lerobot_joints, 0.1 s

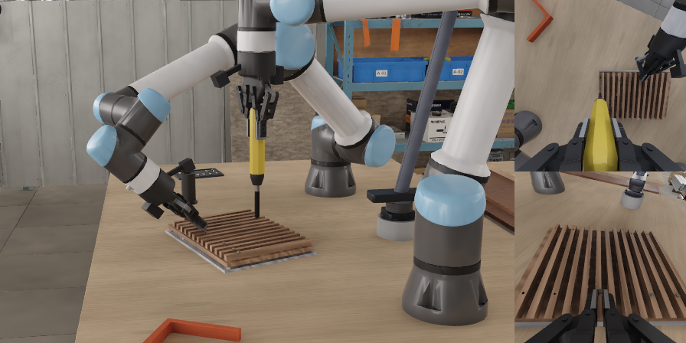R joints 30 48 64 66 80 3, 479 18 65, -69 -20 -69, -36 93 9, 6. L joints 22 -16 111 96 90 43, 362 155 298, 1 -1 -100, 36 -93 1, 29. Camera 569 1569 539, -14 -96 -23, -99 15 0
{"right_j1.pos": 29.6, "right_j2.pos": 48.0, "right_j3.pos": 63.7, "right_j4.pos": 66.0, "right_j5.pos": 80.4, "right_j6.pos": 2.5, "right_grip.pos": 7, "left_j1.pos": 21.9, "left_j2.pos": -15.7, "left_j3.pos": 110.8, "left_j4.pos": 95.8, "left_j5.pos": 90.2, "left_j6.pos": 43.2, "left_grip.pos": 34}

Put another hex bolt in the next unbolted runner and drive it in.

{"right_j1.pos": 30.1, "right_j2.pos": 47.2, "right_j3.pos": 63.5, "right_j4.pos": 65.4, "right_j5.pos": 81.8, "right_j6.pos": 4.4, "right_grip.pos": 8, "left_j1.pos": 21.9, "left_j2.pos": -15.7, "left_j3.pos": 110.7, "left_j4.pos": 95.6, "left_j5.pos": 90.2, "left_j6.pos": 43.2, "left_grip.pos": 23}
